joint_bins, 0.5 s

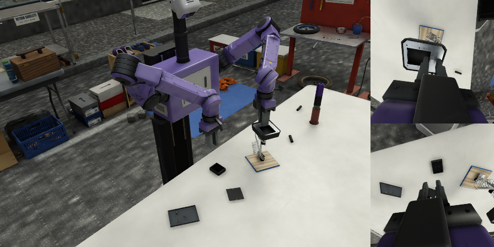R joints 153 33 35 131 -35 -65 -101, 370 -151 932, 0 1 -100, 3 100 1, 20. L joints 133 22 54 101 -28 -83 -32, 470 68 976, 0 0 -100, -90 44 0, 20. Torso joints 687. Base. Camera 1079 -856 1700, -65 52 -55, 67 74 -9

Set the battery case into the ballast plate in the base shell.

86 93 124 120 83 179 143 54 147 149 98 124 145 108 158 68 128 128 128 128
